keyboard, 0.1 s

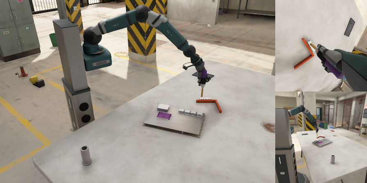R 426 657 1295, 53 52 -66, 30 62 73, 0, tips 71 93 78, 22 52 87, 5 43 74. Base. Camera 815, -2 48 88, 100 4 0

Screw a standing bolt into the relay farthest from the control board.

> f1 s1
